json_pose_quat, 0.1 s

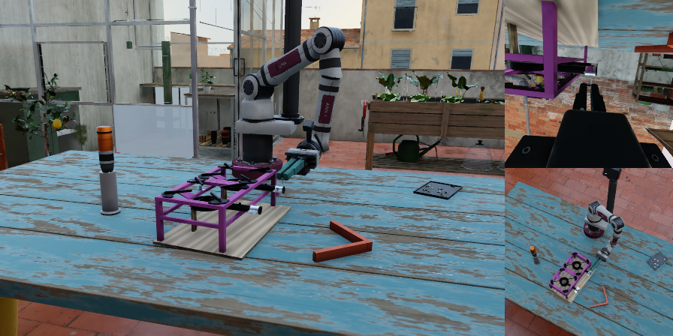R 367 159 103, 96 -22 -16, 23 97 1, 6. Camera 1343 339 364, -94 -25 -24, -26 97 1
{"arm": {"position": [0.367, 0.159, 0.103], "rotation": [0.645, 0.090, 0.755, -0.070], "gripper": 0.006}}

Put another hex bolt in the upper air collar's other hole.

{"arm": {"position": [0.371, 0.158, 0.097], "rotation": [0.645, 0.087, 0.755, -0.073], "gripper": 0.000}}
